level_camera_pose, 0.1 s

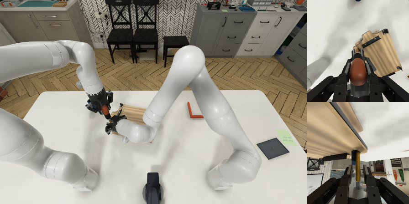R -236 683 408, -62 59 51, -64 -1 -77, 26. L -245 558 414, 1 100 0, 71 -1 71, 34. Camera 1581, 0 77 63, 100 0 0
R441671352438559551436499423026 L439640354501600500571499571034

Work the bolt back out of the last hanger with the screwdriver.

L439639354502600500571498571000
